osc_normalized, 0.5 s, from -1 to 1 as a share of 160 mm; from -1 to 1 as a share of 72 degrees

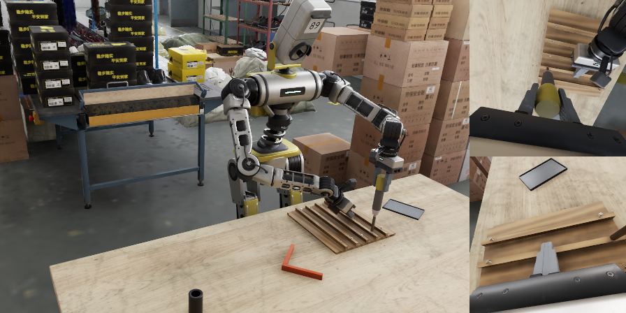R 403 115 37, 0 70 -71, 100 1 1, 0. L 519 118 215, 0 0 -100, -100 2 0, 36. Base. Camera 1486 -1018 897, -80 45 -39, 47 88 5

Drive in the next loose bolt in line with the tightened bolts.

[0.000, 0.000, 0.000, 0.000, 0.000, 0.000, 1.00, -0.001, 0.001, -0.013, 0.000, 0.000, 0.000, 1.00, 0.000, 0.000, 0.000]
